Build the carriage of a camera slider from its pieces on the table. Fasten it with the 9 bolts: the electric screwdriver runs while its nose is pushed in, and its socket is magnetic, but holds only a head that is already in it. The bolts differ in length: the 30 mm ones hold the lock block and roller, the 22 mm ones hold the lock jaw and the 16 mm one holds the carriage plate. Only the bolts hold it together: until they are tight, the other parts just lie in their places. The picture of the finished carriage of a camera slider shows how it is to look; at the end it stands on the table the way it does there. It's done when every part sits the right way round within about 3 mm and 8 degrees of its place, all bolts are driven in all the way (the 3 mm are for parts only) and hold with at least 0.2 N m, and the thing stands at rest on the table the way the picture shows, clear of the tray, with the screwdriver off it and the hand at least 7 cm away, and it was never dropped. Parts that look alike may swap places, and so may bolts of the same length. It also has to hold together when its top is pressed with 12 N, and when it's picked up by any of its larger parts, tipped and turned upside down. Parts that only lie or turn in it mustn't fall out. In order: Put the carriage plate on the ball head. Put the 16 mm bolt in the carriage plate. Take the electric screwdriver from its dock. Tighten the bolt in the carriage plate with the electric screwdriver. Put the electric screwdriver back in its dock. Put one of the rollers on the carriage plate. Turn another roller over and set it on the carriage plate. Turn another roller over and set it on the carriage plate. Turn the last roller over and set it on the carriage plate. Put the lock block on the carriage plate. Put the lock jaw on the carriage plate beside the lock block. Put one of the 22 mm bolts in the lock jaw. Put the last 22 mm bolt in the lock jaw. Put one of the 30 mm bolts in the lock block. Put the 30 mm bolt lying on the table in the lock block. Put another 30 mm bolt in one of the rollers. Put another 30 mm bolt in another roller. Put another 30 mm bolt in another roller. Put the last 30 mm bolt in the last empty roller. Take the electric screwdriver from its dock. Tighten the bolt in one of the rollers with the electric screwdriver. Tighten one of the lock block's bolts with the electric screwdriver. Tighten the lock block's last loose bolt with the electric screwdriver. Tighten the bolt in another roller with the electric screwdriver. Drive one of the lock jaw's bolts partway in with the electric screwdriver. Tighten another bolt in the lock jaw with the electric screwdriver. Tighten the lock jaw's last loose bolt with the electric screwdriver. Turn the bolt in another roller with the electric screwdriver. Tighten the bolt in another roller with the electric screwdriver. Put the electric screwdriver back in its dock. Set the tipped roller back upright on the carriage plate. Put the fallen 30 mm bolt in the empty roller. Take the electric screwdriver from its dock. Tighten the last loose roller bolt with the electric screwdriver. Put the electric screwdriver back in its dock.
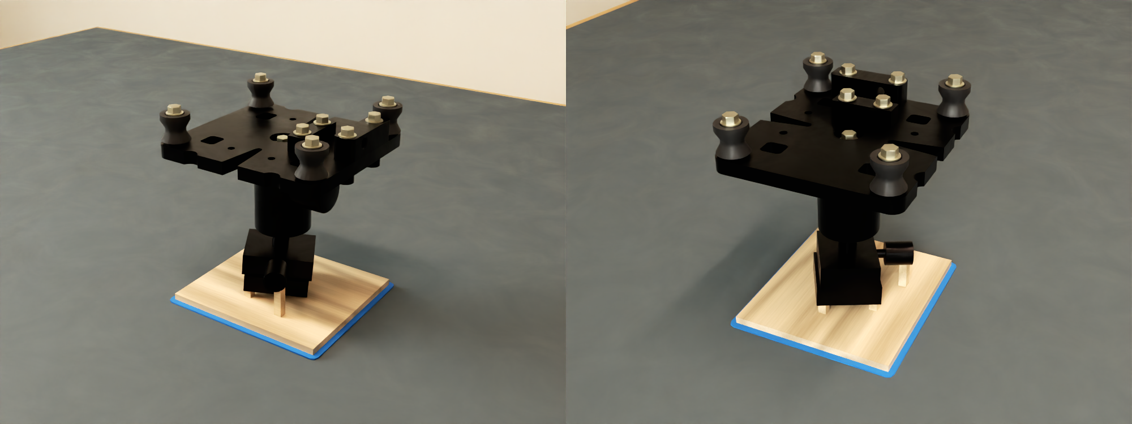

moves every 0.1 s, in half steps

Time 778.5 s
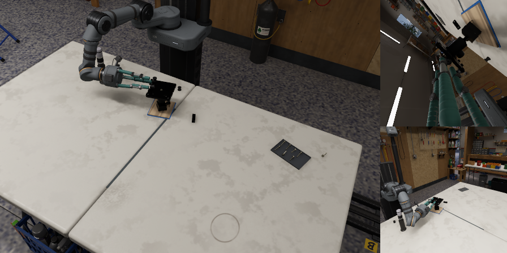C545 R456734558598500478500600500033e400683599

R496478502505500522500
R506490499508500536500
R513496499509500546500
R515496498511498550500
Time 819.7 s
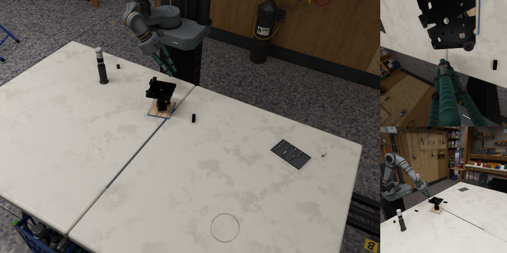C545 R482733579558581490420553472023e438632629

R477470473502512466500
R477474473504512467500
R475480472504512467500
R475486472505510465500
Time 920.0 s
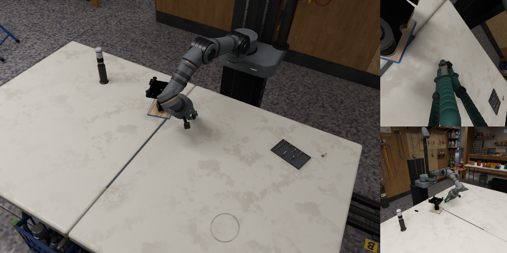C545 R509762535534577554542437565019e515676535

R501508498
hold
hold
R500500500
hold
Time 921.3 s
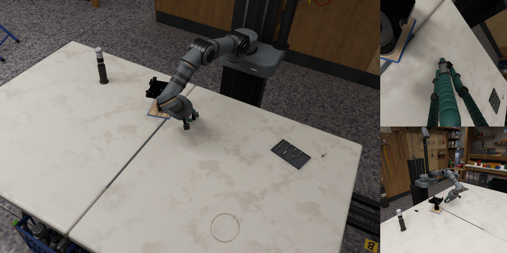C545 R509763534535577553542436565029e515677535

hold
hold
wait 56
R498494496
R493484489
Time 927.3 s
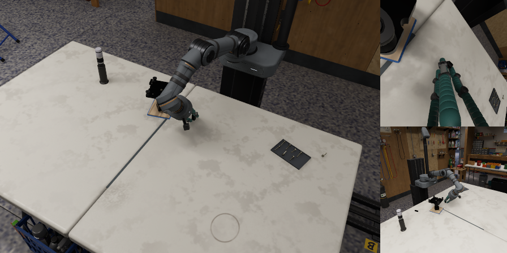C545 R509763534535577553542436565029e515677535

R490474482
R489466484
R491458487
R495446492
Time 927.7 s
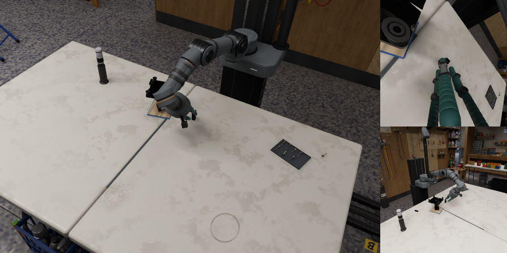C545 R507756531535577553542437565029e514677536

R496434495
R498424496
R499424497
R501432498
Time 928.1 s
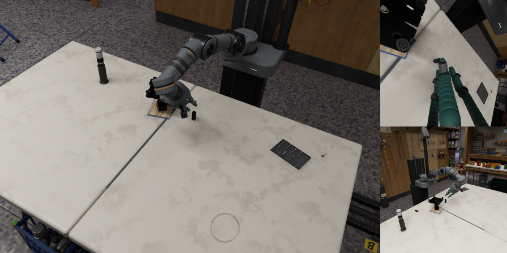C545 R506740530535578552543437565029e513671538

R502444501
R501460506
R501476506
hold
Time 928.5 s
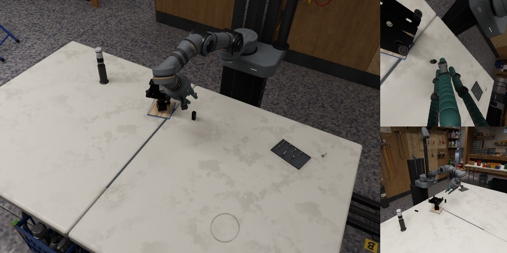C545 R506731530535578553543437565029e513669539

hold
hold
hold
hold
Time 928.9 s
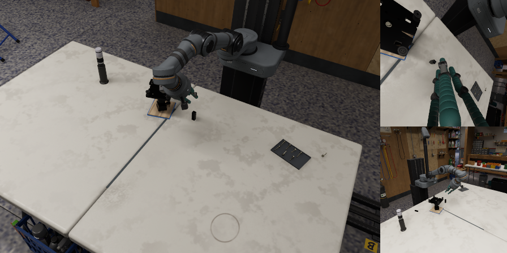C545 R506731530535577553542436565029e513669539

B500495500
B499482500
B499469500
B500463500
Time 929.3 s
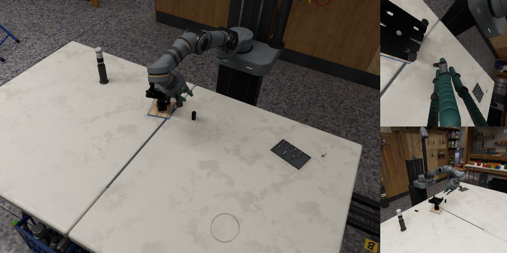C545 R499731534535577553542436565029e507669542

R494500501 B500470500
B500486500
hold
hold
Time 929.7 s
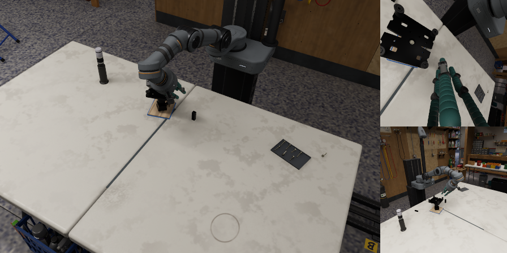C545 R494731537535577553542436564029e500669546

hold
hold
hold
hold
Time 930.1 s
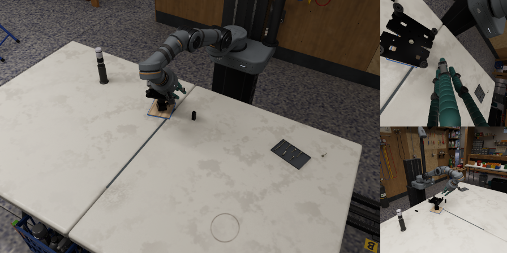C545 R494731537535577553542436564029e500669546

hold
hold
hold
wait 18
R504500500500494500500
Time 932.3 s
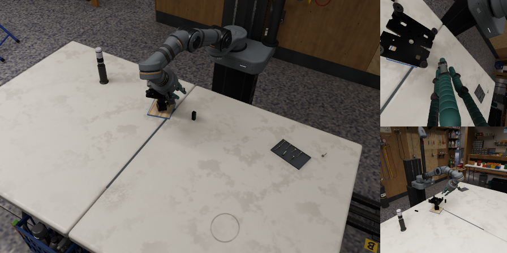C545 R494731537535577553542436564029e500669546

R507502500497484501500
R517504496494472501500
R524506496492462502500
R532510494489450503500
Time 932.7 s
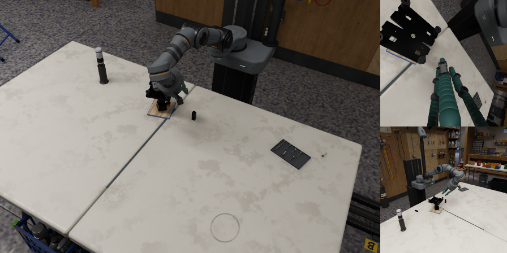C545 R497732536524579556529439573029e507663545

R535512494488440504500
R540518492490432505500
R545526493491426504500
R546538491495422504500
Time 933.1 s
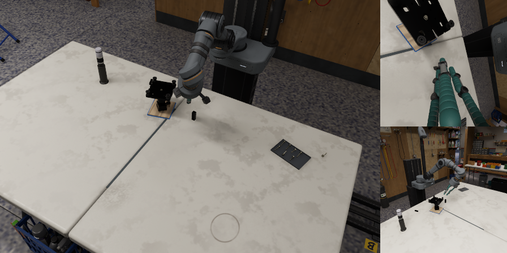C545 R505736535495583555491445583029e525651546

R541546491501422506500
R540552490508428505500
R539552491510434506500
R533548492508442505500
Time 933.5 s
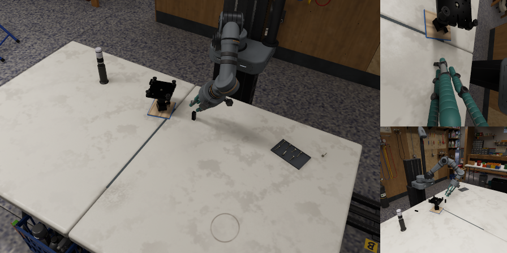C545 R514747533463580547452440564029e543650543

R529544495507450504500
R522536495505462503500
R514528497505472503500
R501524503503484502500
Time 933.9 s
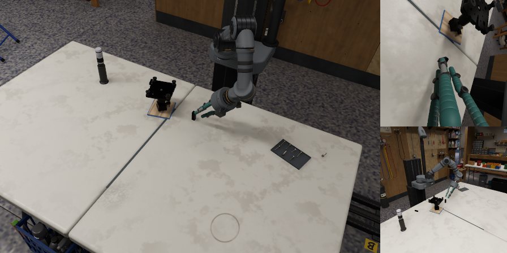C545 R519755532447576537438435544029e554653541

R492522509
R490516508
hold
hold
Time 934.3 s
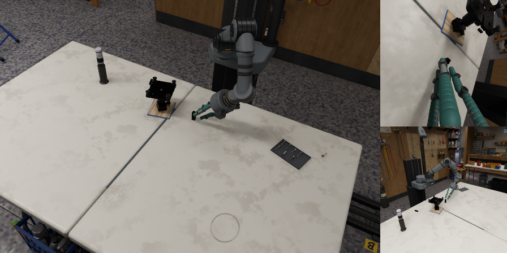C545 R518759533446576536437435542029e553654540

hold
hold
hold
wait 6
R494510506499500497500
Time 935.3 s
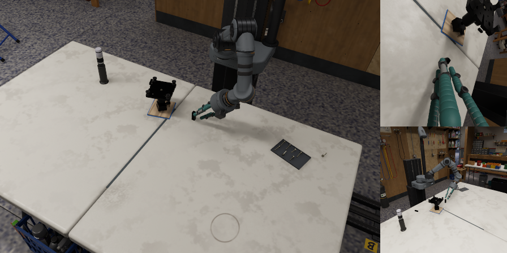C545 R518758533446576536437435542029e553654540

R486518510
R484522511
R486518508
R492510505
